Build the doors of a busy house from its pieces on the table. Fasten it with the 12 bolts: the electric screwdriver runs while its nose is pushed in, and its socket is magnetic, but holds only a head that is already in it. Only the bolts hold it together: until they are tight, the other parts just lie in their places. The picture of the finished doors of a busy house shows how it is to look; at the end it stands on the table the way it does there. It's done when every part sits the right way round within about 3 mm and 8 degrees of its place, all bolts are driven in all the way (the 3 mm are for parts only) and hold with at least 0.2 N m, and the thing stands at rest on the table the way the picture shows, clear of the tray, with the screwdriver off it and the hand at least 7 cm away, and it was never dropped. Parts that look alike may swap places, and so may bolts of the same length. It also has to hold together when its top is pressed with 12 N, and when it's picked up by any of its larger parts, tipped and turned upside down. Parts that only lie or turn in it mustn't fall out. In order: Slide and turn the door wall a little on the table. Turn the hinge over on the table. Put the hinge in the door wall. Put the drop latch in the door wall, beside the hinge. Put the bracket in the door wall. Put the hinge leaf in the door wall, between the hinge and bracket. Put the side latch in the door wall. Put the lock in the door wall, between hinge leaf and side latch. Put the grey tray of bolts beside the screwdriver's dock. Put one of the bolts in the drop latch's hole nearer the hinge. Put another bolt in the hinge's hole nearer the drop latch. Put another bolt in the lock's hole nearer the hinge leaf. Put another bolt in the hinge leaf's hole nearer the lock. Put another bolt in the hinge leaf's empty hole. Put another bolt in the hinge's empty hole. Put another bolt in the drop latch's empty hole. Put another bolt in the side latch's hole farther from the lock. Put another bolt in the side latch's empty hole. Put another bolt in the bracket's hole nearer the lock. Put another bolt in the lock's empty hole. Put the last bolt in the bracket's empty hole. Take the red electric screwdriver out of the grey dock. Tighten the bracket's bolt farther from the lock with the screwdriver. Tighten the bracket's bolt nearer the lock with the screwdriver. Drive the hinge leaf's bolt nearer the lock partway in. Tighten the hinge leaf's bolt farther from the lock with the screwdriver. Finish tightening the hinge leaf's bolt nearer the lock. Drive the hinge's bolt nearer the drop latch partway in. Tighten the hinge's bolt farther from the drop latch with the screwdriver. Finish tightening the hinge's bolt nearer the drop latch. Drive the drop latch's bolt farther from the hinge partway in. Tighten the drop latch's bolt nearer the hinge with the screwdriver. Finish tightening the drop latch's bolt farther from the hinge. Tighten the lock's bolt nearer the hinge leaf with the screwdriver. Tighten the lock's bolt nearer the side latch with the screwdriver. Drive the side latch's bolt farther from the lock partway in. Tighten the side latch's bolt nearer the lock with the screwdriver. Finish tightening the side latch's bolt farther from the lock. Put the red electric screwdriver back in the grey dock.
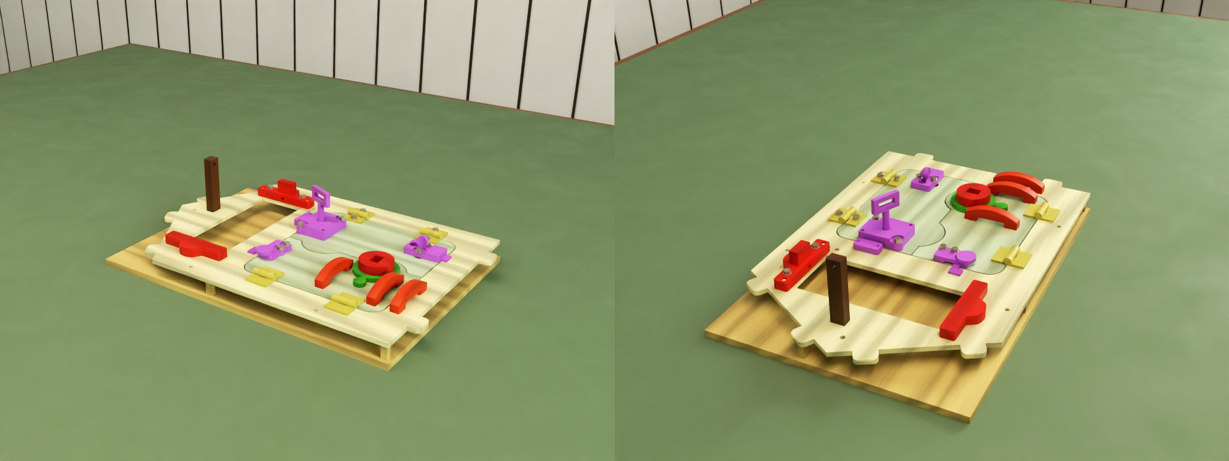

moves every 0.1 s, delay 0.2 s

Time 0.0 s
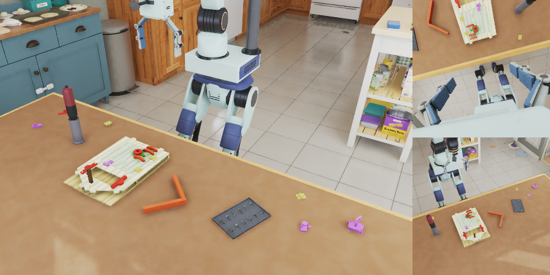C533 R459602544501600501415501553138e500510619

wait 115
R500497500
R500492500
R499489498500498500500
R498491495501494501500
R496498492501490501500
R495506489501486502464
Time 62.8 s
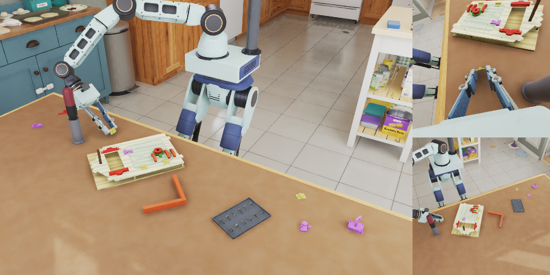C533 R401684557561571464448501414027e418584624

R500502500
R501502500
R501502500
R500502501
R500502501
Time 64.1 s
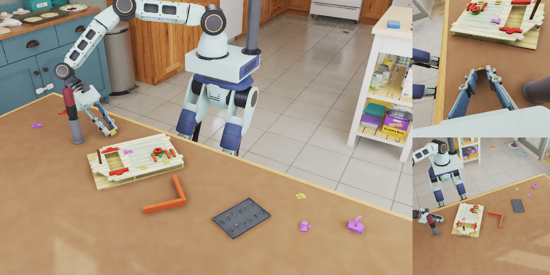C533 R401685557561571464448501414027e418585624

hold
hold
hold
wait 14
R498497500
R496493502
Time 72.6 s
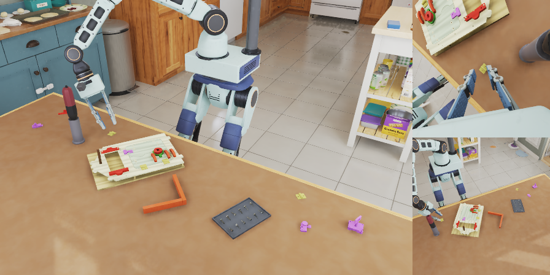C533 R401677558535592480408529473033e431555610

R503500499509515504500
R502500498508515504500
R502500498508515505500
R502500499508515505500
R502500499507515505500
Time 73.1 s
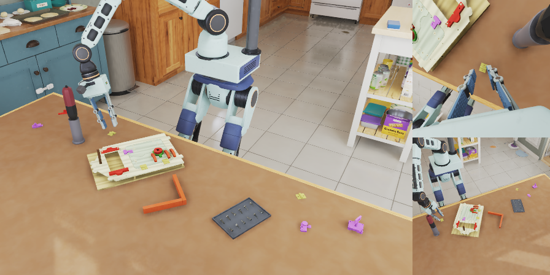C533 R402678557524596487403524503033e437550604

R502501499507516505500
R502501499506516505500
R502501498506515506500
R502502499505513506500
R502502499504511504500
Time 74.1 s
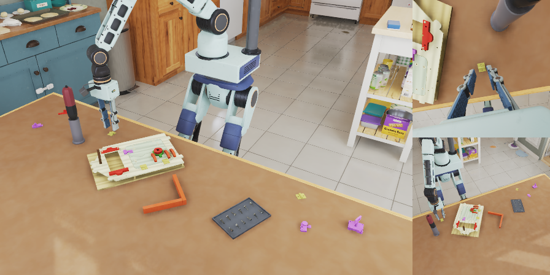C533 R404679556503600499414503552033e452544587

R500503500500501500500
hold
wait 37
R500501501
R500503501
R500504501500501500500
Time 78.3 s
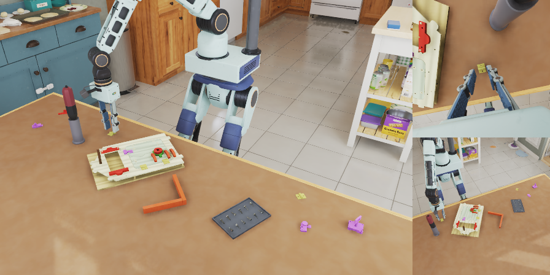C533 R404681555502600500415502553033e453545586

R500505501500502500500
R500505501
R499505501500501500500
R499504500500501500500
R500504500
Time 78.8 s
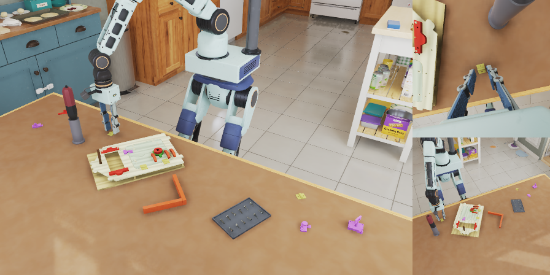C533 R404683556502600500416502555033e452546585

R500504500
R500503500
hold
hold
hold
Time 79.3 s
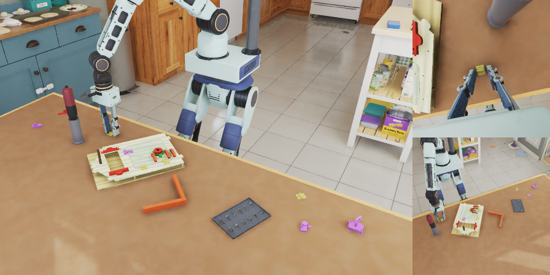C533 R404685556502600500417502555033e451548585

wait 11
R500501500
R499502499
hold
hold
hold
hold
hold
hold
R500501500500500500483
hold
hold
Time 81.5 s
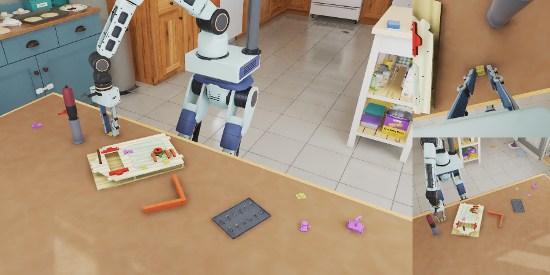C533 R404686556502600500417502556033e451548584

hold
R500501500
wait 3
R500502500
hold
hold
R500501500
hold
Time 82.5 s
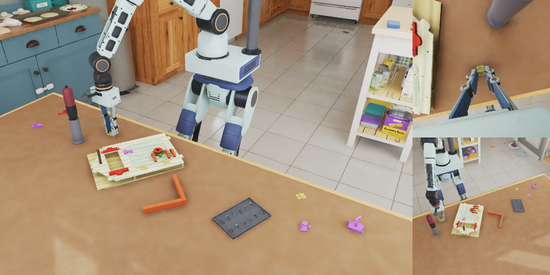C533 R404686556502600500417502556021e451548584

hold
hold
hold
hold
Re494500507
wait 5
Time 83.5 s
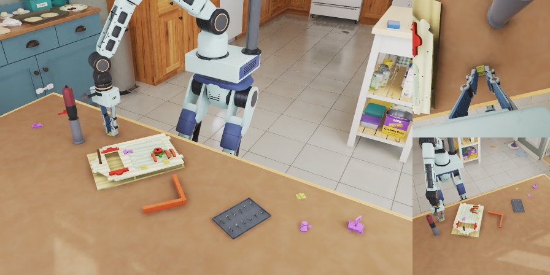C533 R404686556502600500417502556021e450548586

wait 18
R500496500
R500490499
R504482498500497500500
R510477496500493500500
R517477492500488500500
R524481488500484500500
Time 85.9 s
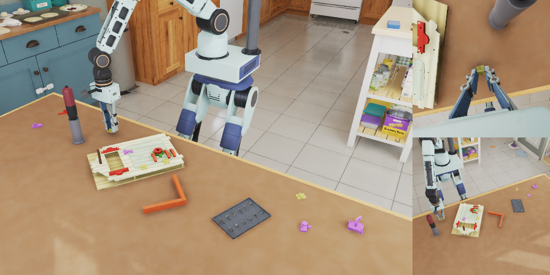C533 R406679555502600500414502551021e453543588

R527485487500482500500
R528487488500482500500
R526490488500482499500
R527493487500481499500
R527495486501481500500
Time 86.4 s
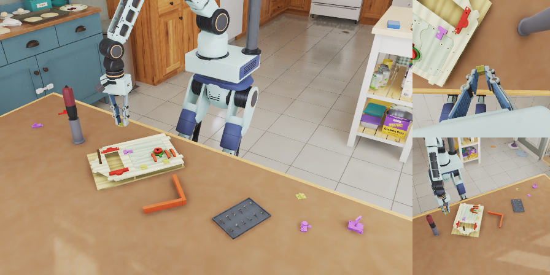C533 R419671549501600500403501524021e460536589

R528496486500482500500
R527498486500482500500
R527501488500482499500
R527503487500482499500
R525504488500483500500
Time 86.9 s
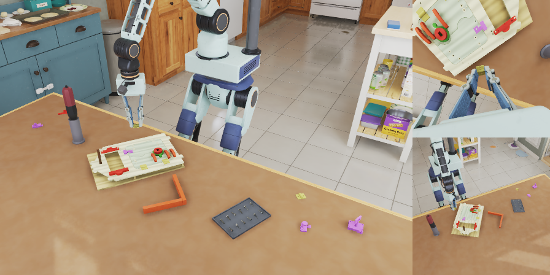C533 R434669542501600501401501488021e466532589

R522506490500486500500
R518509491499488500500
R513512493499491500500
R509513496500495500500
R504512498500498500500
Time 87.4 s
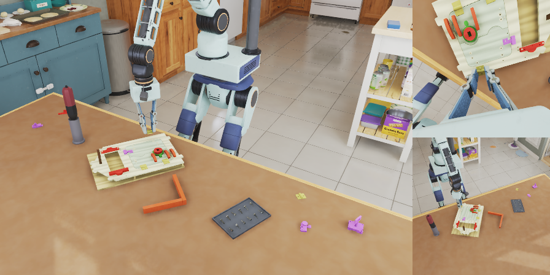C533 R446672537501600501408501461021e469533585

R501509500
R500505500
R500502500
hold
hold
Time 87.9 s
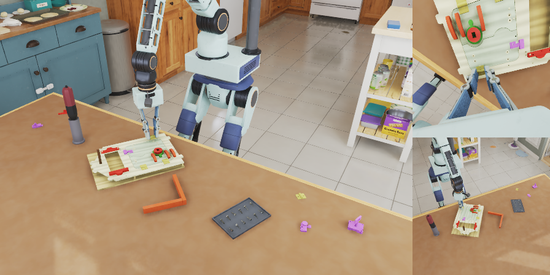C533 R448677536501600501409501458021e468536582

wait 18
R500502500
R500504499501500500500
R500504499
R500503500501500500500
R500502500
R500502500
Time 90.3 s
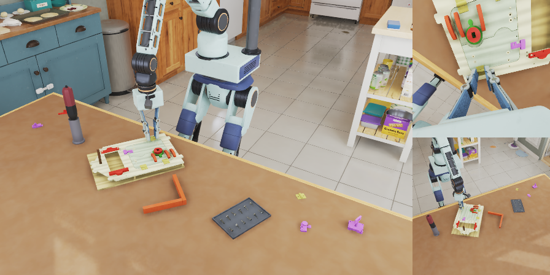C533 R448679536501600502409502459021e468537581

hold
hold
hold
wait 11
R500500501500500501500
R500500501499500501500
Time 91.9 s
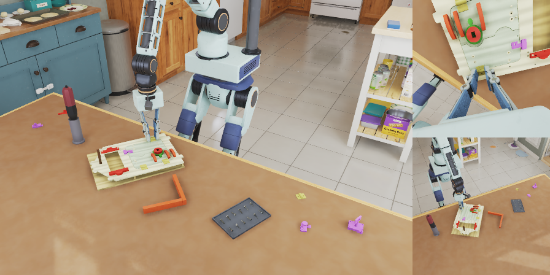C533 R448679536501600502409502459021e468537580

hold
hold
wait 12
R500501500
R500502500
R500502500
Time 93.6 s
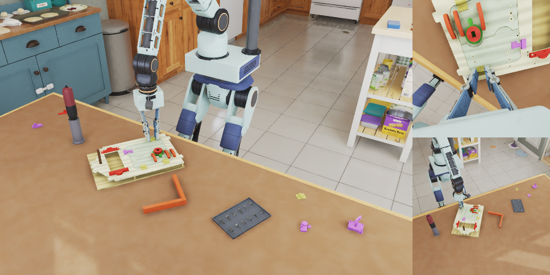C533 R448679536500600501409501459021e468537581

hold
hold
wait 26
R500501500500500500514
R500501500500500500508
hold
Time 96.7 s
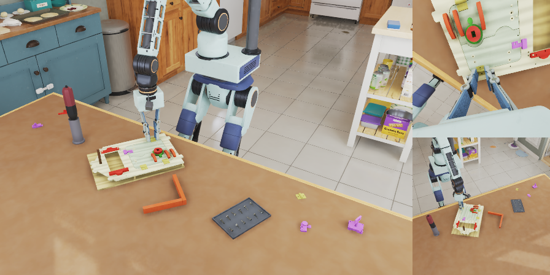C533 R448680536500600501409501459021e468537580

hold
R500500500
R500497500
R500493500
R500490500
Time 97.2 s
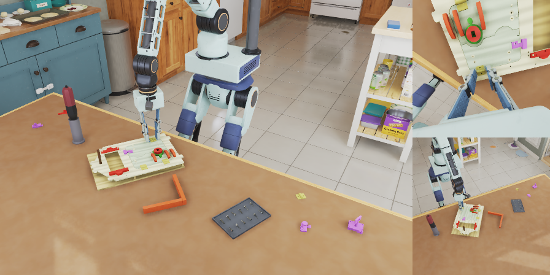C533 R448680536500600501409501459029e468537580

R500490500
R501491500
R501492500
R500495500
hold
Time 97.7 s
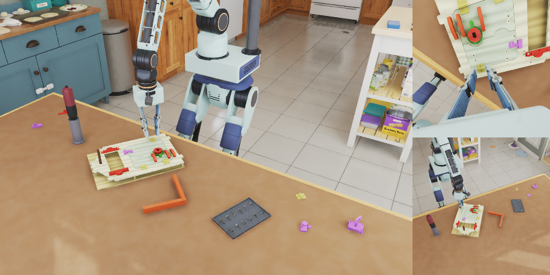C533 R448675536500600501409501459029e470535583

hold
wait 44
B500498500
B500494500
B500489500
B500486500
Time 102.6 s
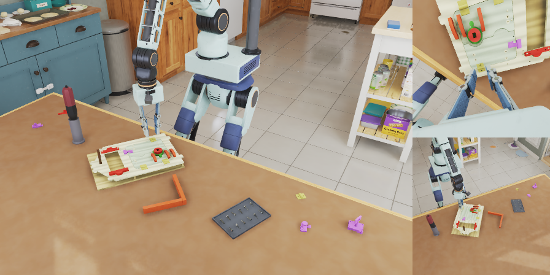C533 R448674536500600501409501459029e469534584

B500483500
B500479500
B500476500
B500474500
B500471500
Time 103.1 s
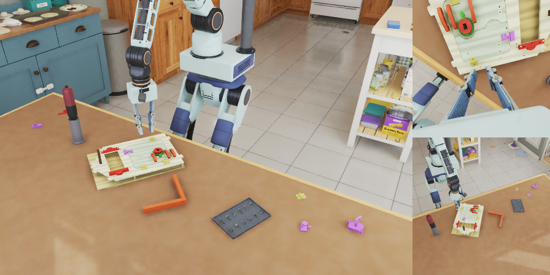C533 R441674541500600501409501459029e463534588

B500468499
B500466499
B500465500
B500464500
B500463500
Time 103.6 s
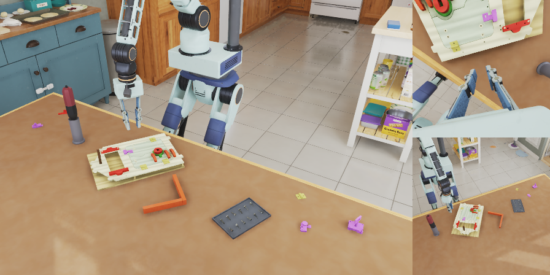C533 R427674550500600501409501459029e449534597

B500462500
B500462500
B500463500
B500463500
B500464499
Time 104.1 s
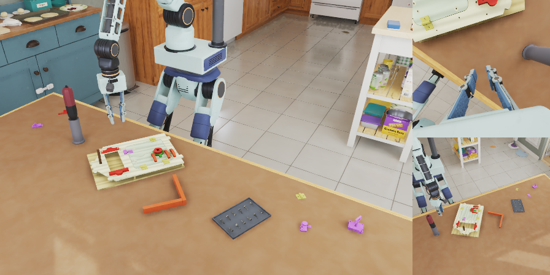C533 R407674562500600501409501459029e428534610

B500465499
B500467500
B500469500
B500472500
B500475500
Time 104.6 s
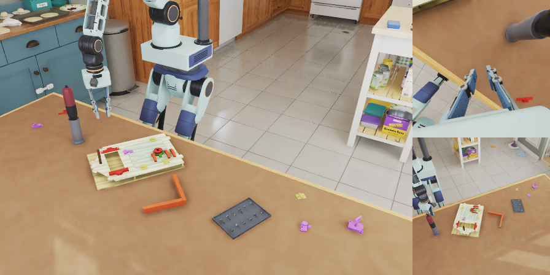C533 R392674571500600501409501459029e414534619

B500477500
B500480500
B500483500
B500487500
B500491500
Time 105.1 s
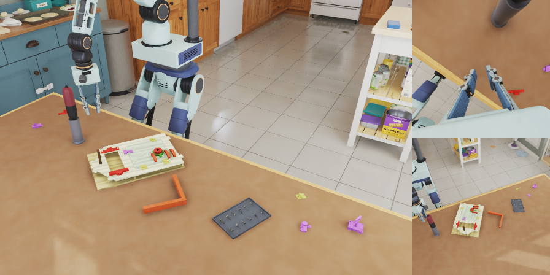C533 R381674579500600501409501459029e403534626

B500495500
hold
hold
hold
hold
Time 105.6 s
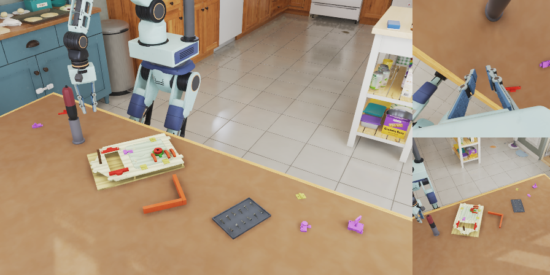C533 R377674581500600501409501459029e399534628

hold
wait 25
R498500499
R494499498500501500500
R488499496500503500531
R481498493500504500500
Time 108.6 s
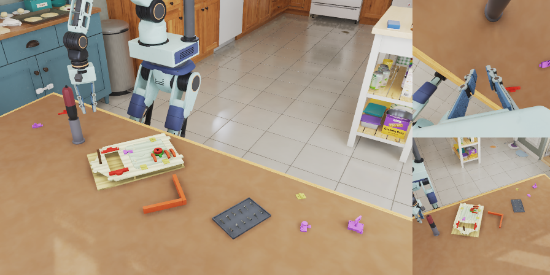C533 R377674581500600501409501459029e399534628

R474497491500505500500
R466496488500507500500
R460496485500508500500
R457496484500508500500
R456496484500509500500
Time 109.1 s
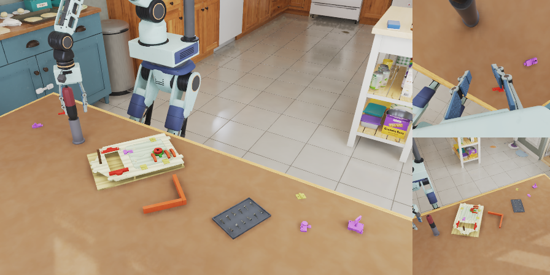C533 R363672575501600502405501468060e394538627

R456496483499509500500
R457497483499508500500
R460496485500508500500
R466496487500507501500
R472497489499506501500
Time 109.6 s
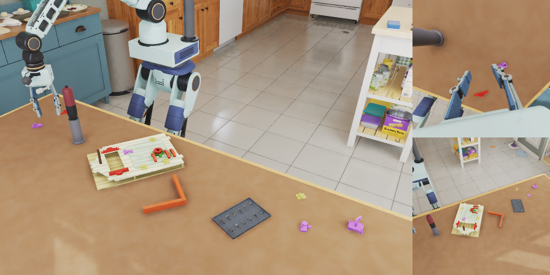C533 R339670566502600502401502484060e384550624

R478499492499504501500
R483499495500503500500
R487499496500503500500
R490499497
R493499498499501501500
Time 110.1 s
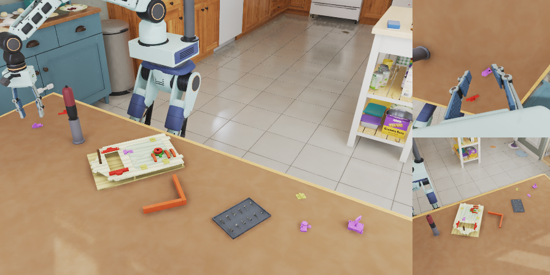C533 R326669561503600502400503493060e378561621

R497500499
hold
hold
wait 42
R500500500500502500500
R500500501500504500500
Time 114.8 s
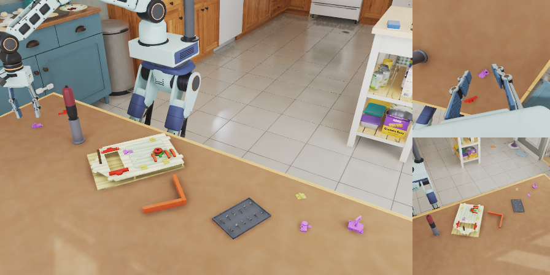C533 R323669560502600501400502495060e377563620

R500501502500506500500
R500502503500509501500
R501502504500513501500
R502502505499516501471
R502503505499518501500
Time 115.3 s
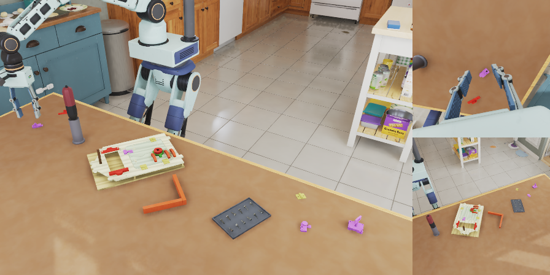C533 R323669562501600501401501510060e378562620

R502504505499518501500
R501504505499518501500
R501504506499518501500
R501504506499517501500
R501504506499517501500
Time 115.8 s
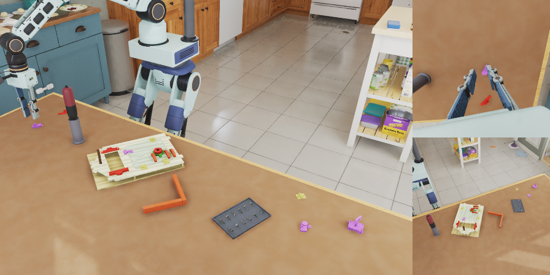C533 R324671565499600499410499543031e381558620

R501503506499518500500
R501504506499518500500
R502505505499517501500
R502505504498517501500
R502505505498517501500
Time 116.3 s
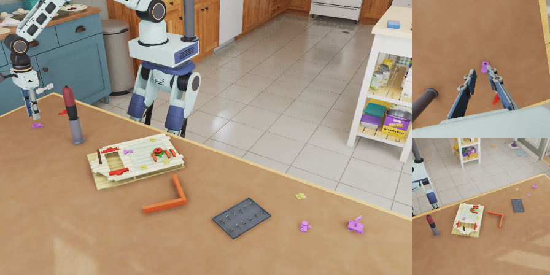C533 R324673568497600498427499569031e382557619

R500505506499517501500
R500505504499514500500
R502506503499511500500
R501506503499508500500
R501505503499506500500
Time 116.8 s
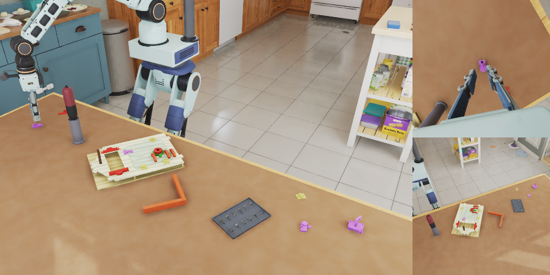C533 R325676570495600496451501587031e385556618

R500507503500504500500
R500508501
R500506499
hold
hold
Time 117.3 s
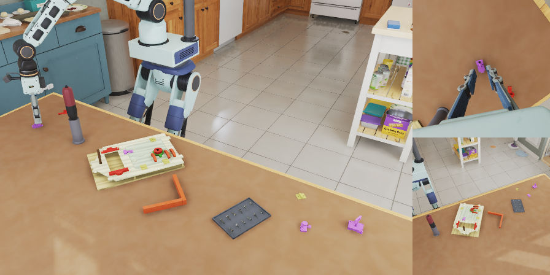C533 R325680571494600496458501591031e385557617

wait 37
R500501500
R500503501
R500504501
R500505501
R499504500
R499504500500500501500
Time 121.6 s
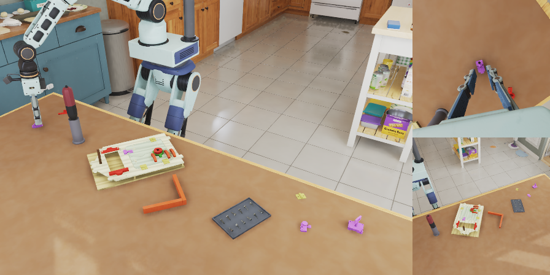C533 R325681571494600496458501591031e384558617

R499504500
R500504500
R499504500
R500504500
R500503500
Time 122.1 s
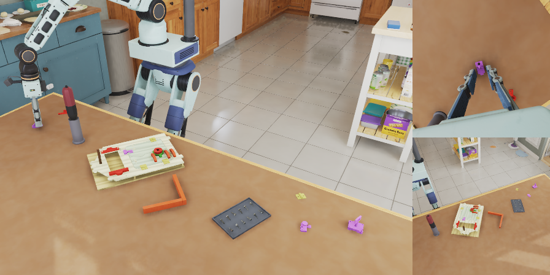C533 R325684571493600496458501591031e384559616

hold
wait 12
R500501499
hold
R500502499
hold
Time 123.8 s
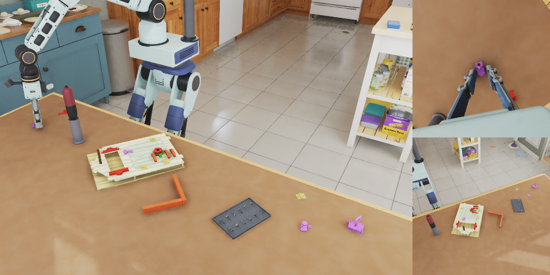C533 R325685571493600496458501591031e384560616

R500501500
R499501500
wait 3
R499502500500500500483
hold
R500501500
hold
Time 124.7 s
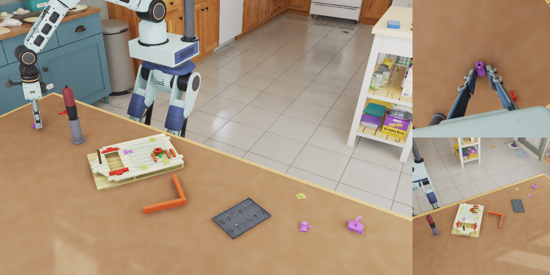C533 R325685571494600496458501591031e383560616

R500501500
hold
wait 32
R500500500
R500495500
R500488500
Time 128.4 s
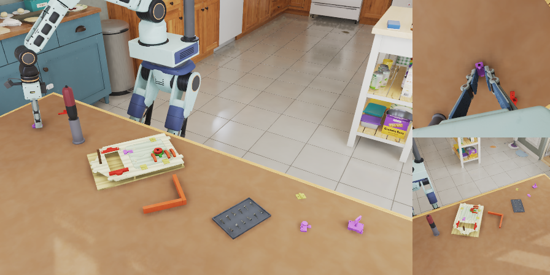C533 R325685571494600496458501591020e383560616

R501479499
R506472497
R516465494
R526463491
R535467489
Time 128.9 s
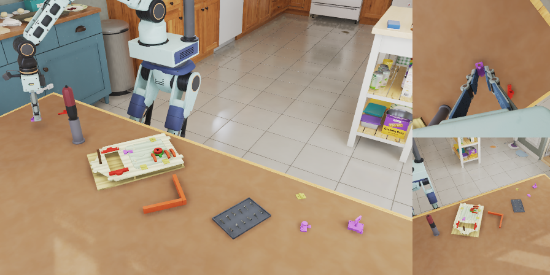C533 R327675570493600496458501591020e386555618

R540474488
R543480487
R544483486
R544486485
R544488485
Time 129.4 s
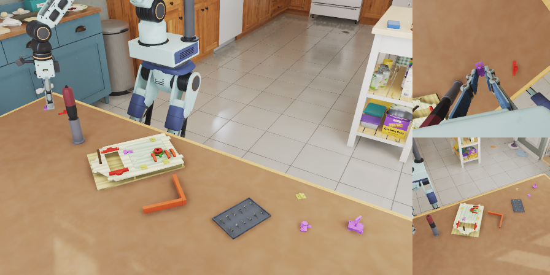C533 R350659563493600496458501591020e404539619

R546491484
R547493484
R547493485500501500500
R547494487
R547496486
